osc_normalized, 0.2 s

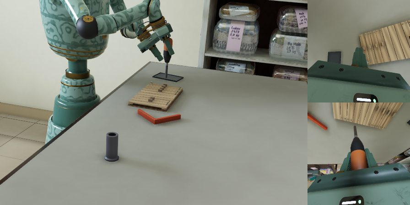R 527 -176 249, 42 20 -88, -43 90 0, 37. L 434 31 158, 64 5 -76, -37 -85 -37, 0. Base. Camera 902 -1881 643, -23 91 -34, 96 27 6

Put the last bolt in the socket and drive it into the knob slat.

[-0.038, -0.280, -0.008, 0.005, 0.000, -0.197, 1.00, 0.000, 0.000, 0.000, 0.000, 0.000, 0.000, 0.99, 0.000, 0.000, 0.000]
